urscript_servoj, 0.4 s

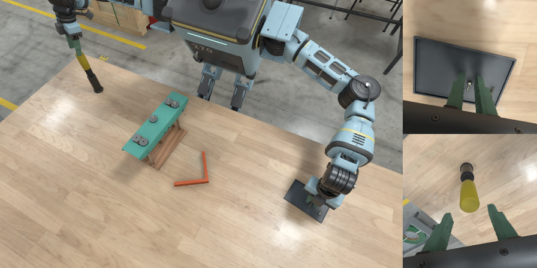R joints 136 93 -81 117 -89 103 -137, 395 -505 249, 21 -7 -98, 34 94 0, 58. L joints 95 75 -75 77 86 -80 -9, 484 583 17, 0 0 -100, 19 98 0, 17. Torso joints 353. Base. Camera 904 369 901, -47 -27 -84, -46 89 -2
servoj([2.3793, 1.6247, -1.4181, 2.0364, -1.5460, 1.7920, -2.3911]) # right
rq_move(121) # right
servoj([1.6662, 1.3036, -1.3021, 1.3522, 1.4959, -1.3885, -0.1527]) # left
rq_move(215) # left
set_torso([0.353])
set_base([0.000, 0.000, 0.0000])

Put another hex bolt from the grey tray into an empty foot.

servoj([1.6674, 1.3020, -1.3033, 1.3556, 1.4866, -1.3917, -0.1461]) # left
rq_move(255) # left
set_base([0.000, 0.000, 0.0001])
